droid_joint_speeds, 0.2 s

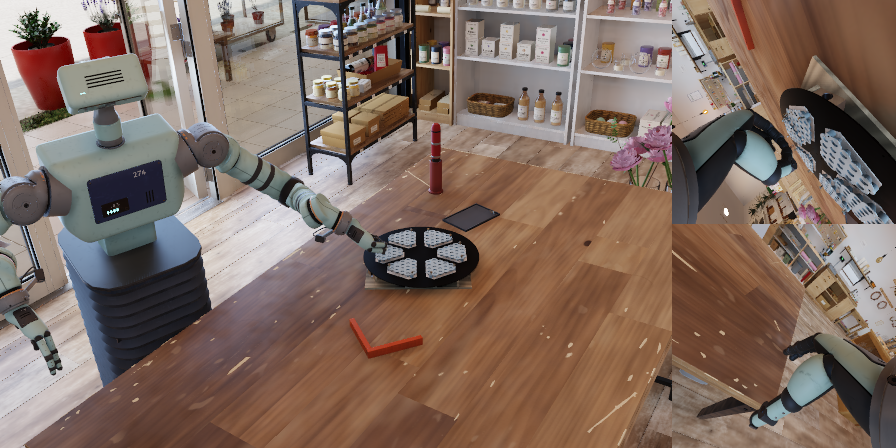R joints 19 81 -4 130 86 -81 62, 455 -322 147, 1 1 -100, 98 17 1, 81, tips 13 -11 103, 18 87 105, 3 89 105. L joints 9 48 4 116 25 -97 14, 467 524 88, -1 88 -48, -98 8 16, 0, tips 15 -35 90, 16 -46 91, 6 -36 57. Torso joints 185. Base. Camera 1716 -397 1007, -74 46 -48, 56 83 -7

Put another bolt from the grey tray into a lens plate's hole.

[0.04, -0.01, -0.04, 0.00, 0.00, -0.02, 0.02, 0.00, 0.000, 0.000, 0.000, 0.000, 0.000, 0.000, 0.000, 0.000, 0.000, 0.00, 0.01, 0.00, -0.02, 0.00, 0.02, 0.00, 0.99, 0.000, 0.000, 0.000, 0.000, 0.000, 0.000, 0.000, 0.000, 0.000, 0.000, 0.012, -0.065, 0.00]
